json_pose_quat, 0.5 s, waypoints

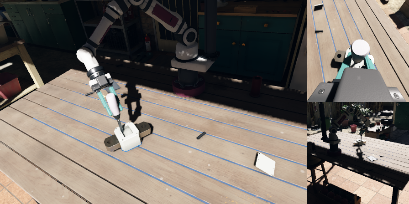R 452 -79 161, 27 60 -75, 91 -42 -1, 33. Camera 872 454 650, -63 -51 -59, -54 83 -14
{"arm": {"position": [0.452, -0.079, 0.161], "rotation": [0.195, -0.791, -0.500, -0.294], "gripper": 0.033}}

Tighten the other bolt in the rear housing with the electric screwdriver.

{"arm": {"position": [0.452, -0.078, 0.155], "rotation": [0.190, -0.792, -0.502, -0.291], "gripper": 0.000}}
